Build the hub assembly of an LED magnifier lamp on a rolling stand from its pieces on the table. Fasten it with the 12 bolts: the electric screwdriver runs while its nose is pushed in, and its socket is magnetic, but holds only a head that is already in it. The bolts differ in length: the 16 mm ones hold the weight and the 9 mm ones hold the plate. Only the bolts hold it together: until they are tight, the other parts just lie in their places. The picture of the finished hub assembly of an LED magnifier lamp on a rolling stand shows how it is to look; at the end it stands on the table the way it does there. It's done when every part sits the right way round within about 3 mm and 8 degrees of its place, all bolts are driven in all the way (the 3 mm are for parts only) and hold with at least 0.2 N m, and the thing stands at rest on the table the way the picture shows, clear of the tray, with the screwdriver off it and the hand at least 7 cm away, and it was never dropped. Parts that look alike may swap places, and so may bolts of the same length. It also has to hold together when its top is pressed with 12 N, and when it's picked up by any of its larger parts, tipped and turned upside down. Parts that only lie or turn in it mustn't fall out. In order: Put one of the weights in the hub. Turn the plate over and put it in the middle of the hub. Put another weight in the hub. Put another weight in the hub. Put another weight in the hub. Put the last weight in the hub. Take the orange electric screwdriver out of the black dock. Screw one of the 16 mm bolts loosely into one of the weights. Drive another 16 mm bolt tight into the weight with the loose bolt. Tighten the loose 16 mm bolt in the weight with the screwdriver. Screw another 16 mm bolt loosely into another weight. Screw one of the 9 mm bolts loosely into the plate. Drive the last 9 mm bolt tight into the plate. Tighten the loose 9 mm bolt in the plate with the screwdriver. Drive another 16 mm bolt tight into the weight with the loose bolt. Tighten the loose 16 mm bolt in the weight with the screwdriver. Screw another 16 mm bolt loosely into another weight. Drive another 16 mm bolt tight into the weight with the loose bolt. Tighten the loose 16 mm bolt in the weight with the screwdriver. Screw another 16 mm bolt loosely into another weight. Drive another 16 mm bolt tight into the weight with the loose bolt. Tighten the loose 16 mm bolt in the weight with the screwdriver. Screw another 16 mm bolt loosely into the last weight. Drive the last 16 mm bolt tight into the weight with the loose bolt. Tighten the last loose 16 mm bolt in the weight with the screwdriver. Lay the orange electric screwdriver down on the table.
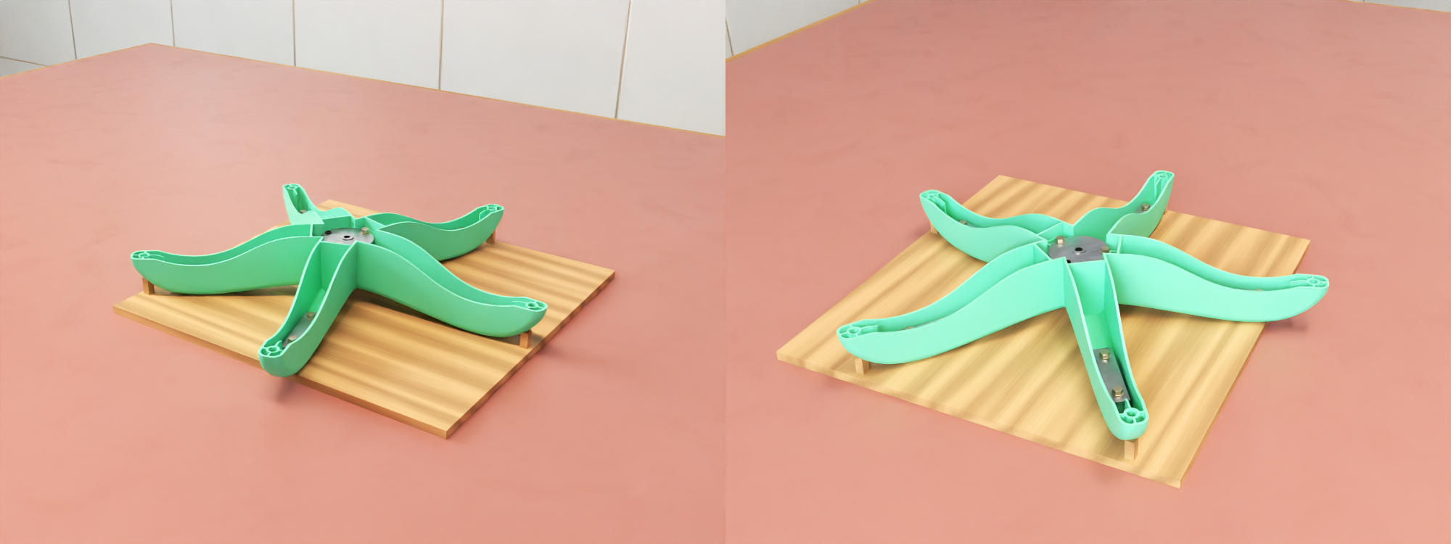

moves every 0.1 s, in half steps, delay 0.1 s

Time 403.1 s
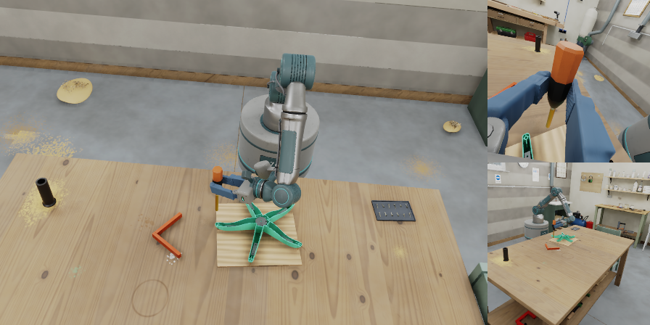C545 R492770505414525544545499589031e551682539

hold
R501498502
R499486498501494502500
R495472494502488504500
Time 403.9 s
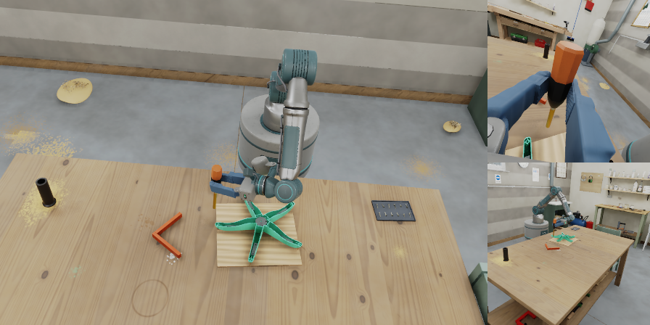C545 R491765502408521533533498594031e552678542

R483480471508464508500
R484480472509464509500
R485480471510464508500
R484480469510464507500
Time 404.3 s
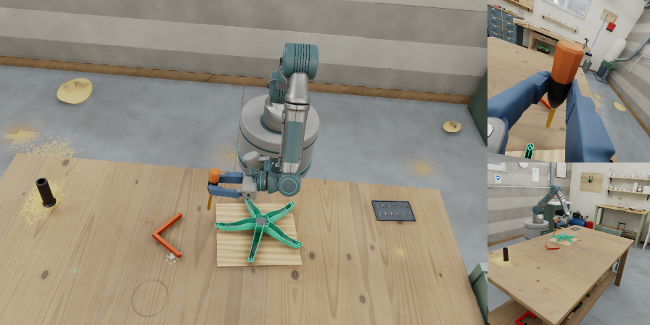C545 R487762496401514509508493599031e553675545

R483480469509466508500
R481480470511466507500
R480478469510464506500
R478476468511464506500
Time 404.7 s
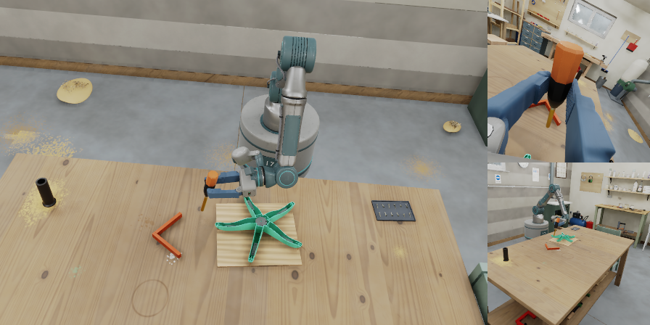C545 R484758489402509485484485597031e551672549

R478476468510464507500
R477476468510464506500
R478476468510464507500
R478476469510466507500
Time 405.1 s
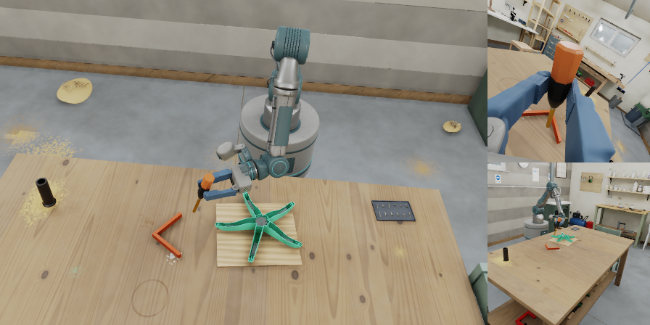C545 R479754482408507460460476588031e546667555

R481474465511466507500
R481474465512466510500
R483476466512466510500
R483478467513466511500
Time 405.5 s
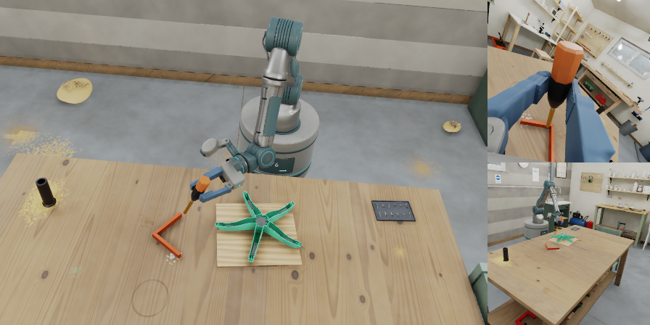C545 R475750474420507440441466574031e540664561

R485478466514468514500
R488480467513468515500
R491482468513468517500
R492482473514470516500
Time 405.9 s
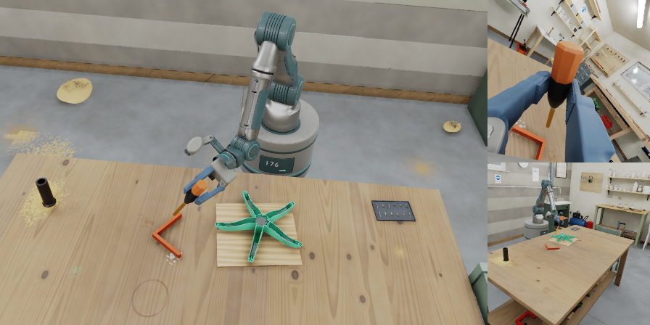C545 R472747467436507423430453554031e534663565

R492482473514472518500
R493484475515472519500
R497488475515472521500
R498492477516474521500
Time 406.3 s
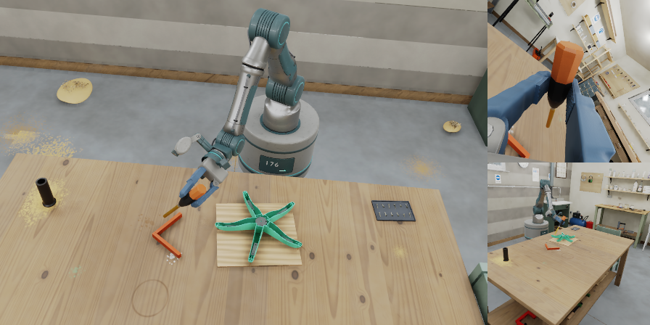C545 R471744461452509413428439533031e529663568

R498492478518474522500
R499494480516476523500
R500496483515476523500
R498500483517478524500
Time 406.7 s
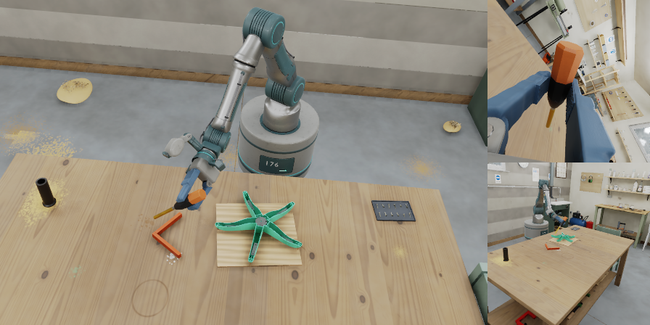C545 R470744456468515407434426511031e525663569

R497502486518478525500
R499504487517478525500
R498506489517478525500
R498506488516480526500
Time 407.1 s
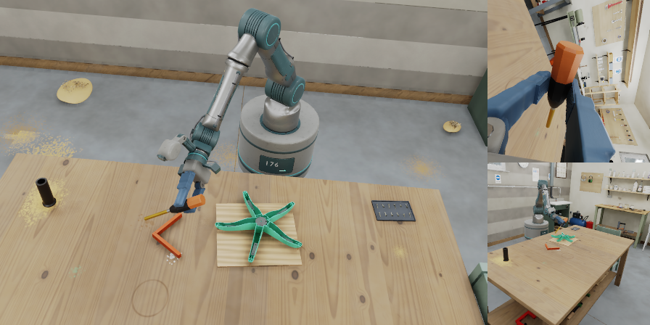C545 R469745452480522405448415491031e522664569

R495506491518482527500
R494508492517482527500
R493510493516482528500
R491514494518482529500
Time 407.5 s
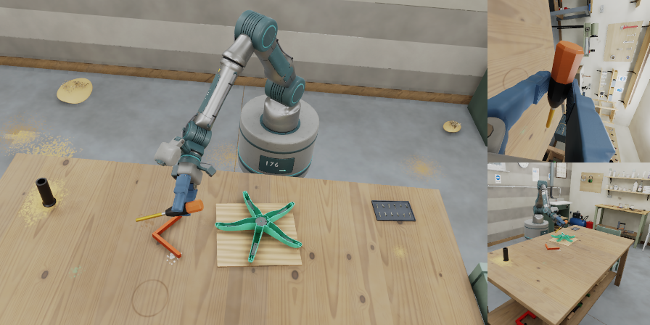C545 R468748449488531406468409474031e519666569

R490514494517484530500
R486514496518484529500
R486516498516484528500
R484516499517484527500
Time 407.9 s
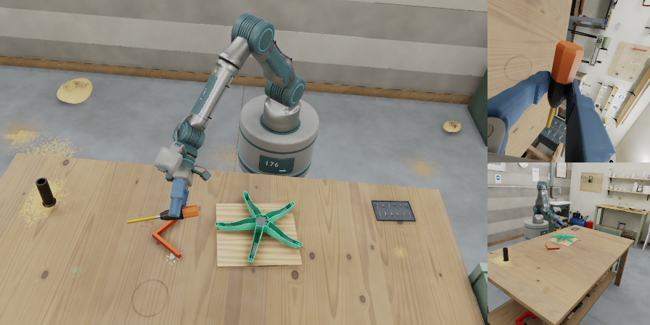C545 R465752448492541409491409460031e517668567

R483516501517486530500
R481512501516486530500
R481512500514488529500
R481512500514490525500
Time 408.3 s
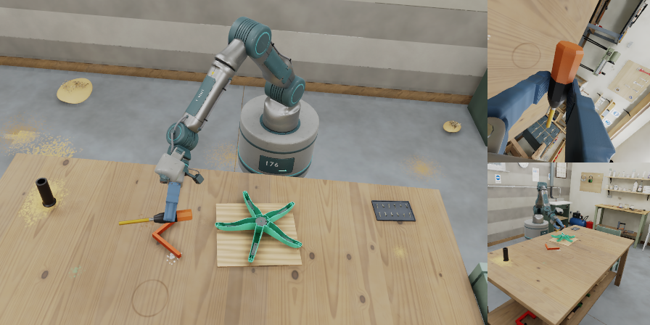C545 R461756447493550414515415449031e515670565

R484510501512492521500
R486504502509492518500
R492500502505496511500
R497498503
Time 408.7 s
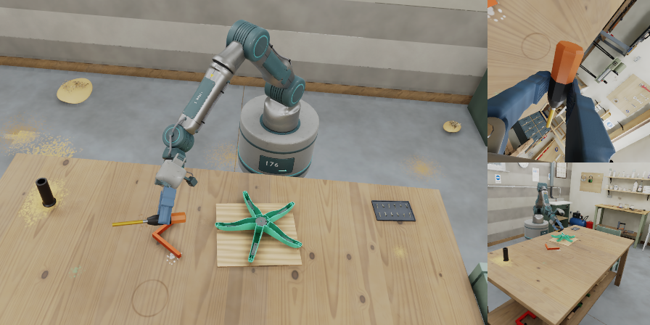C545 R457759447490556418531424444031e514671564

R500496502500500502500
hold
hold
hold
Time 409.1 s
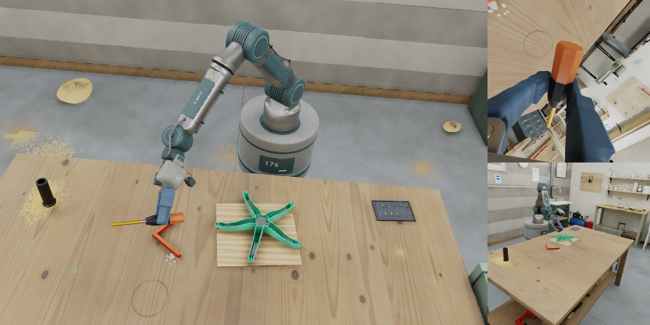C545 R456759447489557418534425443031e513672563

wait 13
R503496503
hold
hold
R515498511503496503500
R534502527506488509500
R556508546511480512500
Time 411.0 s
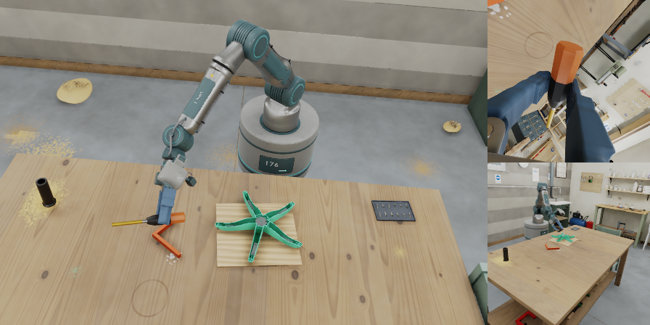C545 R457759447490557419534425443031e514671564

R571514559513474516500
R576520566514472517500
R578520566513470517500
R575518565514468518500
